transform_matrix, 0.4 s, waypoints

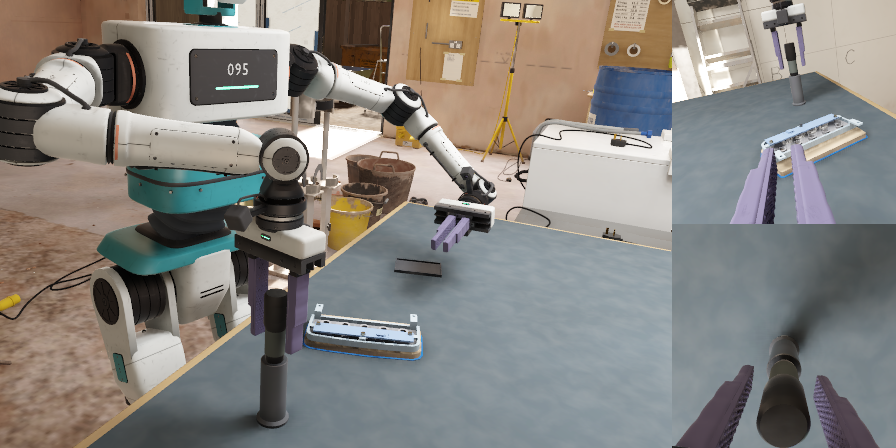R 476 -200 141, 0 -1 -100, -100 -1 0, 60. L 424 329 132, 19 -96 -20, -98 -18 -5, 15. Base. Camera 1008 -716 566, -61 72 -33, 75 66 6
right matrix: 0.012 -1.000 0.005 0.476 -1.000 -0.012 -0.006 -0.200 0.006 -0.005 -1.000 0.141; gripper: 0.060
left matrix: -0.008 -0.982 0.189 0.424 -0.208 -0.183 -0.961 0.329 0.978 -0.047 -0.203 0.132; gripper: 0.015
base: 0.000 0.000 0.000

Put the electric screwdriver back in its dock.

right matrix: 0.014 -1.000 0.004 0.476 -1.000 -0.014 -0.001 -0.200 0.001 -0.004 -1.000 0.156
left matrix: -0.008 -0.982 0.189 0.423 -0.205 -0.184 -0.961 0.328 0.979 -0.046 -0.200 0.131
